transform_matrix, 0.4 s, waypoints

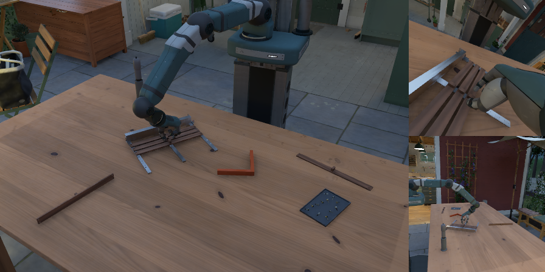R 523 -187 40, -14 -19 -97, -80 59 0, 12, tips 15 28 124, 15 66 126, 6 44 74. Base. Camera 1603 468 880, -75 -35 -55, -41 91 -1
matrix: -0.577 -0.804 -0.141 0.523 -0.781 0.594 -0.192 -0.187 0.238 -0.001 -0.971 0.040; gripper: 0.012; thumb: 0.015 0.028 0.124; index: 0.015 0.066 0.126; middle: 0.006 0.044 0.074
base: 0.000 0.000 0.000

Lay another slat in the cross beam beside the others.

matrix: -0.566 -0.813 -0.137 0.522 -0.789 0.583 -0.193 -0.187 0.237 -0.001 -0.971 0.028; thumb: 0.015 0.028 0.125; index: 0.015 0.065 0.126
base: 0.000 0.000 0.001
